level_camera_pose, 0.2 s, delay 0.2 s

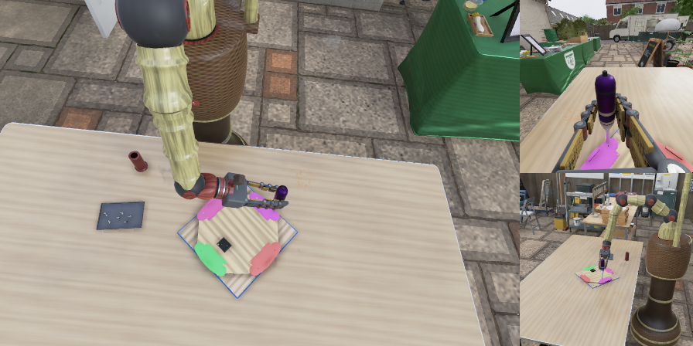R 121 783 309, 93 36 2, 3 -1 -100, 34. Base. Camera 959, 7 89 45, 100 -8 0
R530696327593536502503499400034 B500500500

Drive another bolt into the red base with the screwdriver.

R530697327593535502503499400020
